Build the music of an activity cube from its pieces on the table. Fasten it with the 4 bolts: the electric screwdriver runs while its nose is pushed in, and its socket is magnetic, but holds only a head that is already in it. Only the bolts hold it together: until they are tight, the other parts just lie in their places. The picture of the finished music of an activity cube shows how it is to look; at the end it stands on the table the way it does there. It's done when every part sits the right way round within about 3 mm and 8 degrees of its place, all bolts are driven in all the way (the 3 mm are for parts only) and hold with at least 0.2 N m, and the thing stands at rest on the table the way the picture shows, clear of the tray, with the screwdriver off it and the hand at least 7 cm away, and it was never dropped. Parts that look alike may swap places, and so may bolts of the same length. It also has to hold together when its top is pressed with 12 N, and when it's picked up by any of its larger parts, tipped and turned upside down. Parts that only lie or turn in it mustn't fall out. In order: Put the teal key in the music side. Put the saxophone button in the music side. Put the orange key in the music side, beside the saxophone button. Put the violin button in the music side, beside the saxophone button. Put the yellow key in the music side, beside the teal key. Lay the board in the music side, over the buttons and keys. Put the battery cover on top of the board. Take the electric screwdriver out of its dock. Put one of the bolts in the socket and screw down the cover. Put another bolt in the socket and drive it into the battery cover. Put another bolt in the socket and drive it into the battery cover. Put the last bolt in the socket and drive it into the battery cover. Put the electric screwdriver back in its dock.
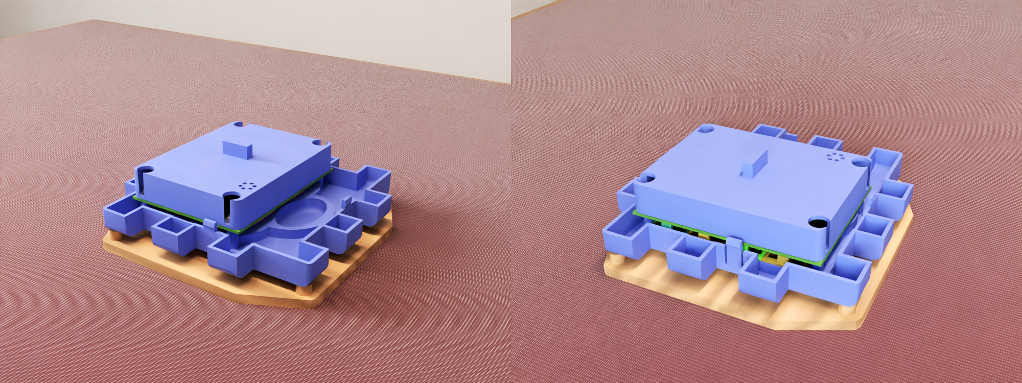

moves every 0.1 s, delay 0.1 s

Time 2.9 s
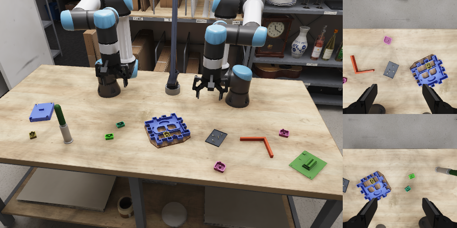C538 R443646487501600499401501517085 L544658475500600501401500517086

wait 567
R497502502500499500460 L504502501500499500469
R489506506500498500460 L512506503500496500500
R480510511500497500460 L522510506500492500500
R471514517500496500460 L531514509500489500500
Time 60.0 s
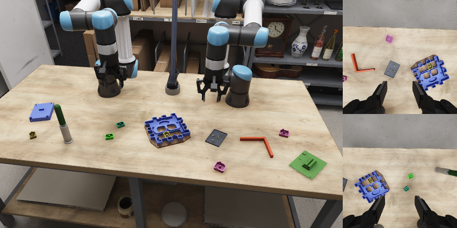C538 R439648489501600499401501515047 L547660476500600501401500512054

R464517520500494500473 L540518511500487500500
R462521521500494500500 L545520510500485500500
R461523522500494501500 L547520510500484499500
R461522521500493501500 L544519510500484499500
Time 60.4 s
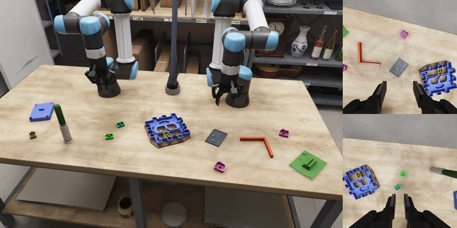C538 R424657498501600499400501506017 L565668480499600502400499491054

R459522520500493501500 L543520510500484499500
R458522519500493501500 L544520510499484499500
R458521518500493501500 L545519511500485499500
R455521517500493501500 L546519511500484499500
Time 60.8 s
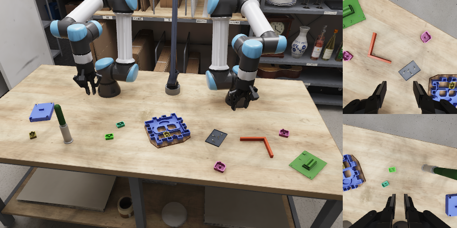C538 R406666507501600499400501495017 L584676484498600501405499468055

R453521514500493501500 L546519511500484499500
R451522512500493501500 L547519512500484499500
R451522509500493501500 L546520512500484499500
R453519506500493501500 L545520512500485499500
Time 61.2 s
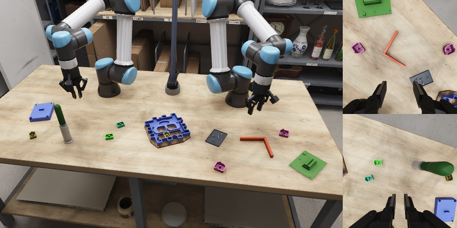C538 R386676513501600499401501485017 L604685488498600501416499446054

R453519502500493501500 L545520511500485499500
R453521498500493501500 L546521511500484499500
R456522494500493501500 L545521511500484498500
R457521492500494502500 L546522511501484498500
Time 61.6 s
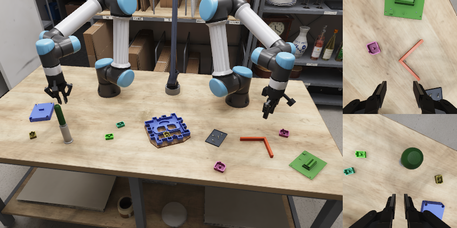C538 R366685515501600499403501474017 L624694492498600500431498428055

R456521490500494502500 L547522511501484499500
R455521487500493501500 L547522512500484499500
R454522486500493501500 L541524511500486499500
R453521486500493501500 L530530507500490499500
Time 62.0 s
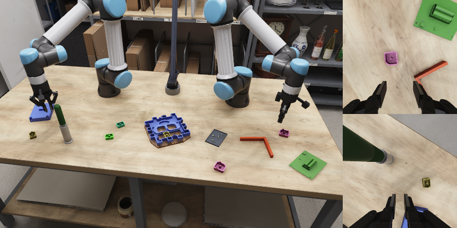C538 R346694510501600499407500464017 L644704497498600500450499413055

R453521488500494501500 L518531503500494498500
R452523488500494501500 L509527501500497498500
R457527490499494501500 L503518500
R469530492499495501500 L500508499
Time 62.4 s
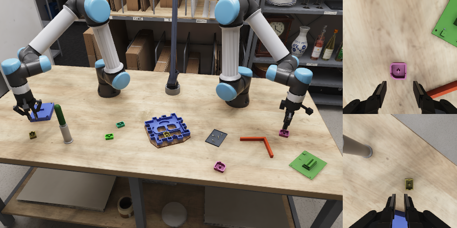C538 R326704506500600500410500456017 L651716498498600500457500410055

R481531494
R491526497500499501500
R498516499
R500507499
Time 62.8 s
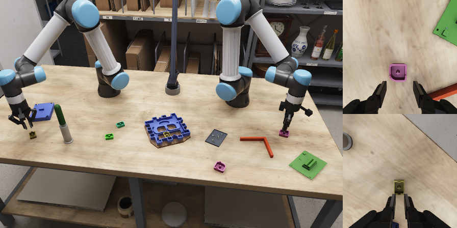C538 R318715505500600500412500452017 L651717498499600500457500410055

hold
hold
hold
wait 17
R501502499
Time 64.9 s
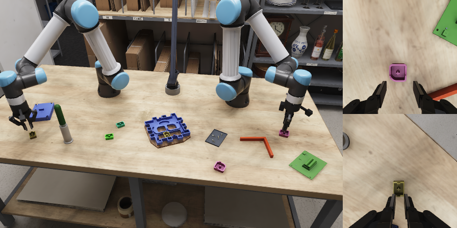C538 R319716505500600499412499452017 L651717498499600500457500410055

R503507497
R505512495
R505514496
R504515497
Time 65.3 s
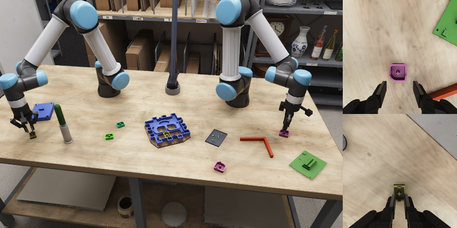C538 R320720503500600500412500452017 L651717498499600500457500410055

R502513499500500500500
R500510500
R499506500
R500502500
